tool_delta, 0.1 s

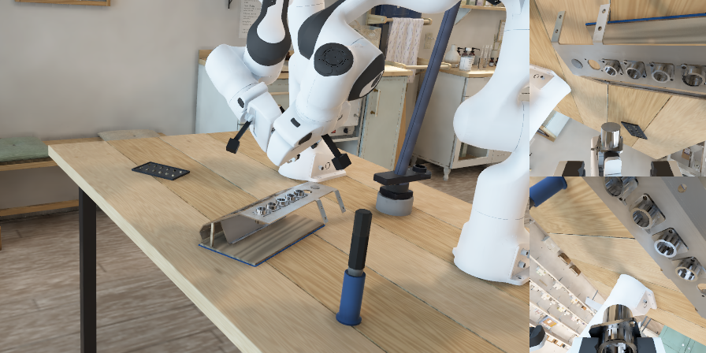R 72 370 1350, 62 64 -46, -1 58 81, 24. L 113 343 1257, -6 76 64, -72 41 -56, 42. Camera 595, 3 31 95, 100 -8 0

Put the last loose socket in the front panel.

R480524517471521480477 L541499465495507500492
